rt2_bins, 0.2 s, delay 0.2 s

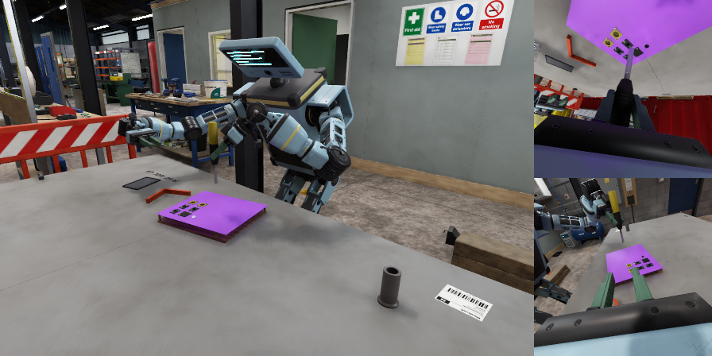R 638 -212 224, -12 96 -24, 99 12 0, 30. L 596 148 241, 53 -49 -69, 68 73 0, 30. Base. Camera 1225 1044 523, -66 -67 -32, -71 70 0

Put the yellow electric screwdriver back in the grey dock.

0 128 128 128 128 128 128 184 128 128 128 128 128 128 254 120 154 128
